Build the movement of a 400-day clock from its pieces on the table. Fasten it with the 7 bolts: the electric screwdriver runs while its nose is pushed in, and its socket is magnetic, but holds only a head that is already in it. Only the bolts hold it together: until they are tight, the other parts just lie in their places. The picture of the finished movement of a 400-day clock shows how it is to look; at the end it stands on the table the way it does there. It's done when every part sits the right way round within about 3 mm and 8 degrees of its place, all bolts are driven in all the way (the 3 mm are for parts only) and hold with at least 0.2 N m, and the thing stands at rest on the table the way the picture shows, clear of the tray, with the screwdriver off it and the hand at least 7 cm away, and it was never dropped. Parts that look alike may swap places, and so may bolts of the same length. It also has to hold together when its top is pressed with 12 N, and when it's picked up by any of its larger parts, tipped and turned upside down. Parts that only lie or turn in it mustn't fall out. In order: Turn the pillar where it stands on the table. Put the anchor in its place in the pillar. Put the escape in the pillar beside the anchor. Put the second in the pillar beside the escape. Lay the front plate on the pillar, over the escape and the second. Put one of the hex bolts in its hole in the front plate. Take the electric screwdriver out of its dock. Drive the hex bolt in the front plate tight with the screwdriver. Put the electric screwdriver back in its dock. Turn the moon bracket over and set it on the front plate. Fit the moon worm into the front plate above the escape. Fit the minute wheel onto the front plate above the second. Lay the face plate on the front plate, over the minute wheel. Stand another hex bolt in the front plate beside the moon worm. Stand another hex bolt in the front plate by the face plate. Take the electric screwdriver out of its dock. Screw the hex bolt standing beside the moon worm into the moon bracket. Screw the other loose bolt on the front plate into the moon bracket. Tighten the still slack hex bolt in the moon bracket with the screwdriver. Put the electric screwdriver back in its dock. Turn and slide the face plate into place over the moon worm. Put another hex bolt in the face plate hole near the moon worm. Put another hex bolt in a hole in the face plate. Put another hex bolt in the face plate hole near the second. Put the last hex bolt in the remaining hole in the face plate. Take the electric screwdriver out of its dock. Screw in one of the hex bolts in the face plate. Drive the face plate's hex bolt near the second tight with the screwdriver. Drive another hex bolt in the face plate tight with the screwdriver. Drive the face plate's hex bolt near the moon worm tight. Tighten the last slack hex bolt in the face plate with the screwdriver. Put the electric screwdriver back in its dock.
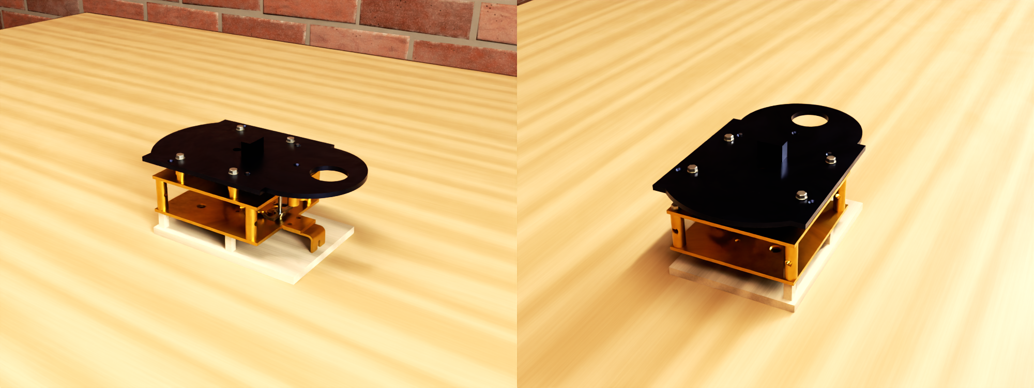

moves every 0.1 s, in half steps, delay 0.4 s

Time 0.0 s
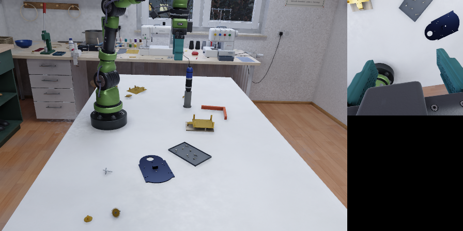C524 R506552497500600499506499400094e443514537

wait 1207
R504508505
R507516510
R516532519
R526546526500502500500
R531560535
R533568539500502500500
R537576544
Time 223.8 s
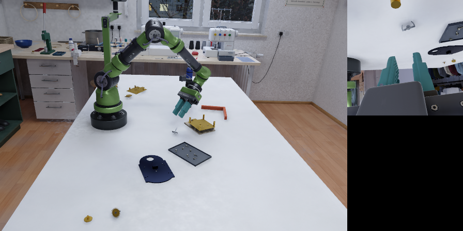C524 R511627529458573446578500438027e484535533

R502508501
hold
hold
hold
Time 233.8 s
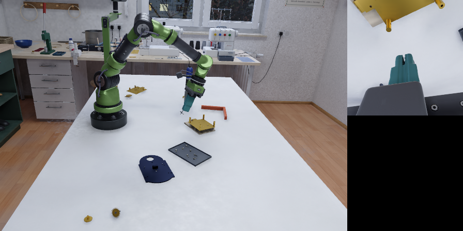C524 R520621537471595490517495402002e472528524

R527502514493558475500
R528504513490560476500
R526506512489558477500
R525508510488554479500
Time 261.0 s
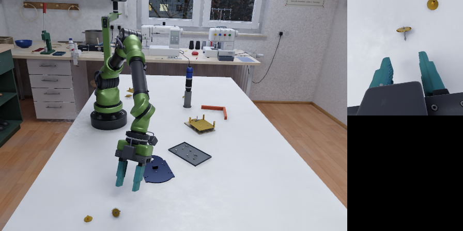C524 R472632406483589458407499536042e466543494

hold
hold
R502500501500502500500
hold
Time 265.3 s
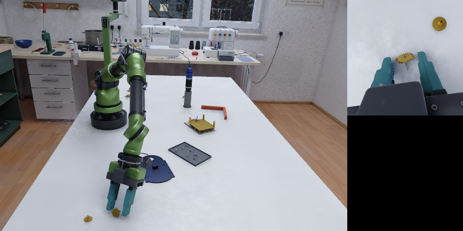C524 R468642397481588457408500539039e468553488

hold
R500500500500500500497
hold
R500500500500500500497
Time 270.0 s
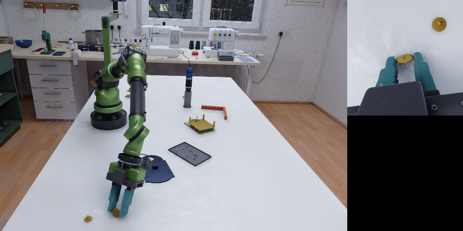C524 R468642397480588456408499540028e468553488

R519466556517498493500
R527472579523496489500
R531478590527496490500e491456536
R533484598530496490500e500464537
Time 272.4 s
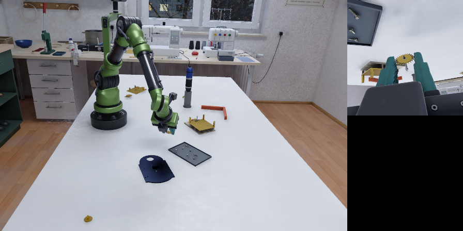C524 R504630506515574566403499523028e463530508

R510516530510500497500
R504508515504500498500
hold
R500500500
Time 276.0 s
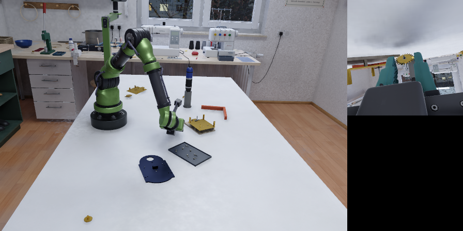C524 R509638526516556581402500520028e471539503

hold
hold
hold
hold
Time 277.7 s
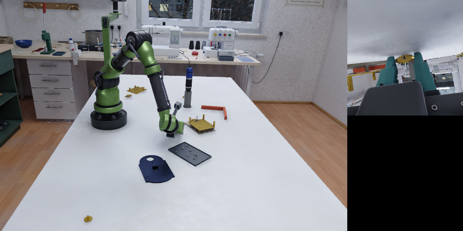C524 R509640525516556581402500520028e471540502

hold
hold
hold
hold
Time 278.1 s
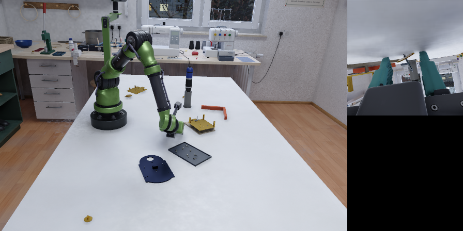C524 R509641525516556581402500520044e472540502

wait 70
R500498500
R500492497
R499484494
R498474489
R497468488497496500503
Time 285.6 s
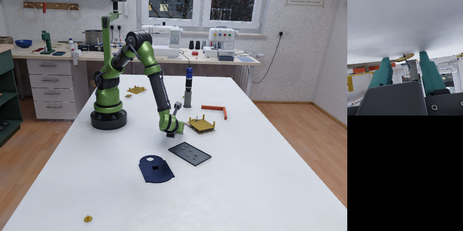C524 R509641525516556581402500520044e471540502

R496464492490486503500
R493464500484474505495
R490470503475462507500
R491478506468454507491
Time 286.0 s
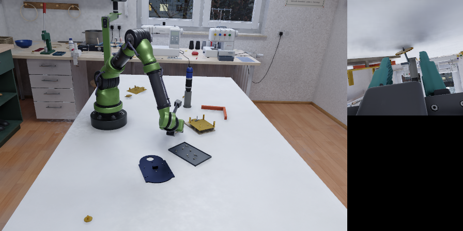C524 R509636524516557581402500520044e469537504

R494486505464448506500
R494494505462446502489
R495500504461446499500
R496502502461446496500
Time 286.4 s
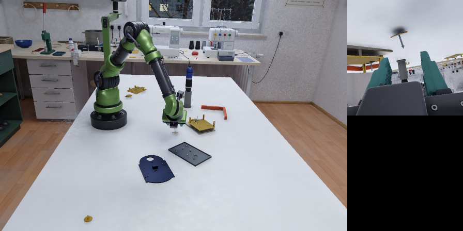C524 R507629523496569573400497498047e469531513

R497502500461448492500
R500502500464448489495
R503504500465448487500
R504504501467448484500
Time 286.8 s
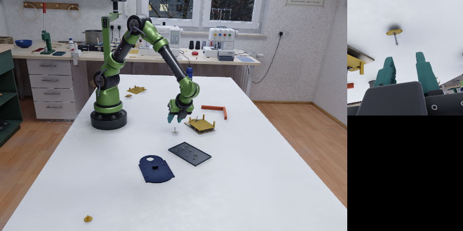C524 R506628524472586543409490460034e470526525

R505504504467446481500
R508504506466446478497
R511506505470448476507
R511510505476452475500
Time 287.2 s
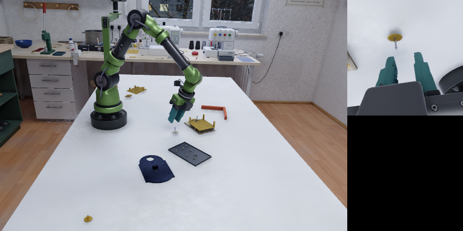C524 R506629524470595506430482431029e466522535

R509512504479458478500
R509510504484466481500
R506508505491476486500
R503504502496486492500
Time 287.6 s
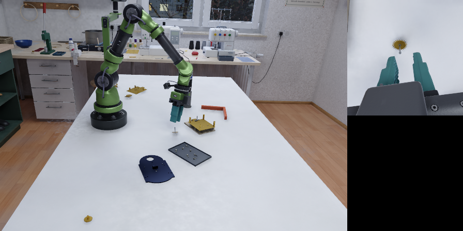C524 R508630525491596475457474413026e460518542

hold
hold
R500500500
hold
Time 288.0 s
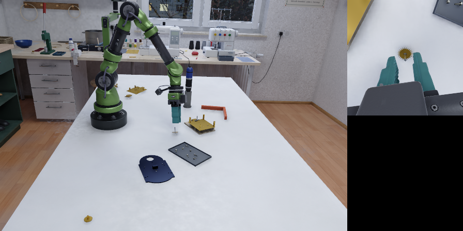C524 R510632526510593466474469408026e457517545

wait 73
R500502500499498502495
R500508500496484505500
R501514498496470509495
R501518496497472510500
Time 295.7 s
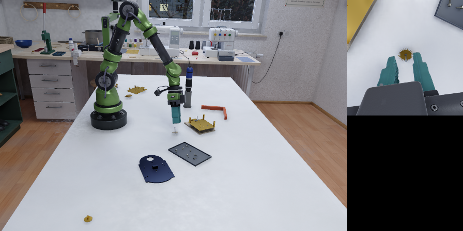C524 R510632526511593466475469408026e457517545

R501520496499482509500
R502520494499490504495
R502516494
R501510496500500500495
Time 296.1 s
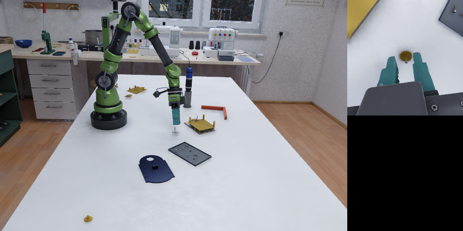C524 R510635526511593465492466406021e459518545

hold
R500500500498500499495
hold
R500500500500500500497
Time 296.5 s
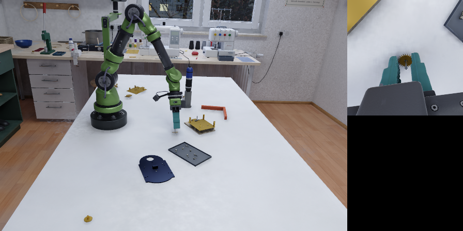C524 R510638525511593465497465406016e463519545

hold
R500500500500500500497
hold
hold
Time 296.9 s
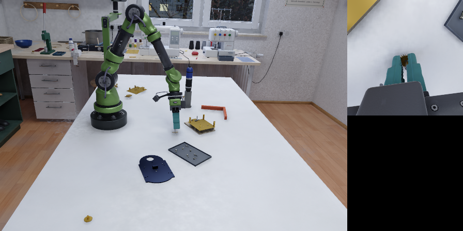C524 R510639525511593465497465406006e463520545

hold
hold
R500500500500500500504
hold
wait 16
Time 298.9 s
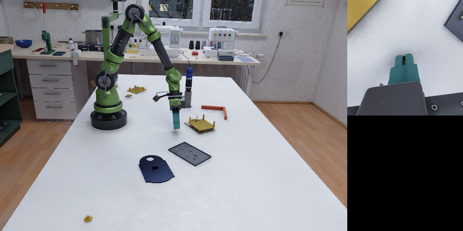C524 R510639525511593465497465406003e463520545

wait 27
R500496500
R500492500
R502480501
R503468500503502500500
R513450507504504501500
R524436515508508503500
R537438524514514505500
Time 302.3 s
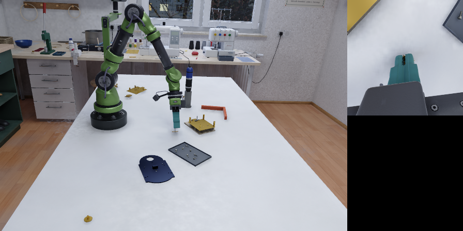C524 R510636525511593465497465406003e461519545

R549450531518518506500
R564472541521520505500
R576492548526524504500e562526483
R578510549528526503500
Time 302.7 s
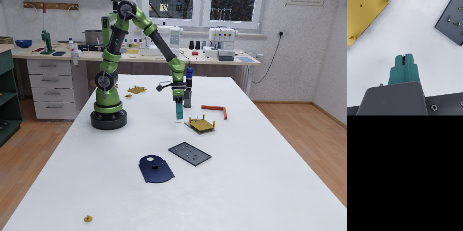C524 R515624528508595470491471405003e455516543

R573522543524524500500
R554532532517518500500
R533538519510510500500
R516536509506504499500
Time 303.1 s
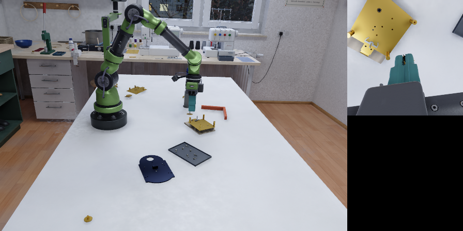C524 R531621537500599487475488404003e466521541

R506530502
R501522498
R500514497
R498508499
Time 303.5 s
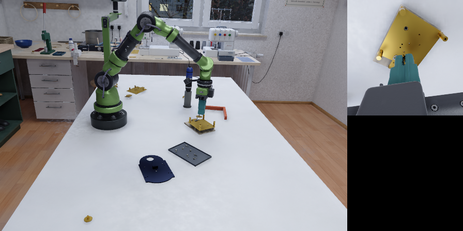C524 R539628542499600497467496406003e476528539

hold
R500500500
hold
hold
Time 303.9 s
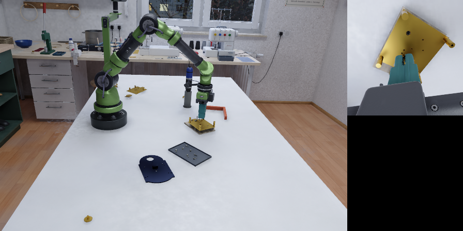C524 R539632542499600497467497406003e478529539

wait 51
R500502500
R500504500
hold
hold
hold
hold
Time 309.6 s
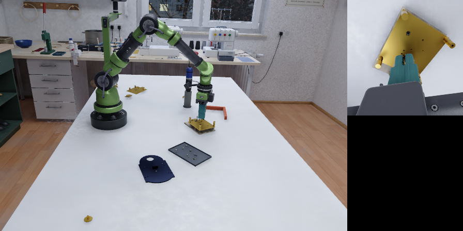C524 R539632542499600497467497406003e478529539

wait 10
R500502500
R500506500
R500508500
hold
hold
hold
hold
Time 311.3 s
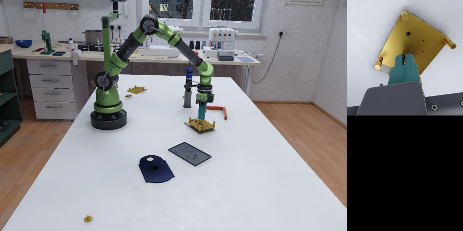C524 R539633542499600497467497406003e478529539

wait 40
R499500502501500496500
R497500500500500493500
R498500499499500487500
R498500499499500484500
R497500500500500483500
R496500502499500484500
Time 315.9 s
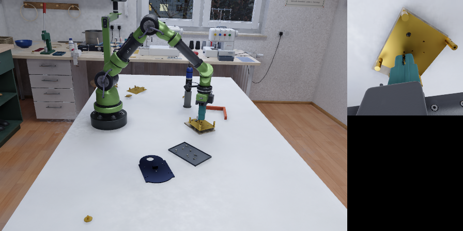C524 R539633542501600497467497406003e477528539

R496500502498500489500
R496500502497500493500
R499500502500500497500
hold
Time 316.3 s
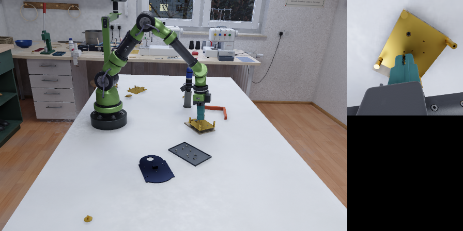C524 R538633542513599497467501406003e473525540

R500500500
hold
hold
hold
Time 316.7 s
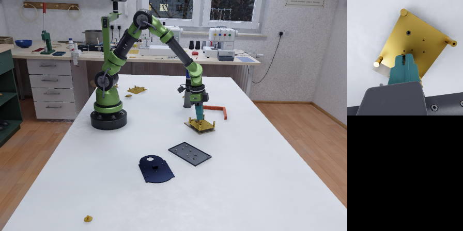C524 R538633542517598495467502406003e471524540

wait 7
R500500500500500500514
R500500500500500500504
hold
hold
hold
hold
R500500500500500500506
hold
